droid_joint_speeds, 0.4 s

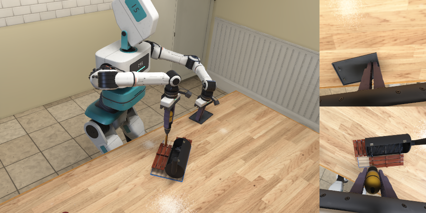R joints 127 41 -119 103 -63 82 53, 445 -203 195, 0 0 -100, 0 -100 0, 36. L joints 75 29 -80 81 -98 98 35, 484 164 18, -16 4 -99, -28 -96 0, 5. Torso joints 282. Base. Camera 935 -1310 1094, -37 75 -55, 88 48 6

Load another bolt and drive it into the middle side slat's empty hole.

[0.00, 0.00, 0.00, 0.00, 0.00, 0.00, 0.00, 0.80, -0.01, 0.00, 0.00, 0.00, -0.01, -0.01, 0.00, 0.94, 0.000, 0.000, 0.000, 0.000]
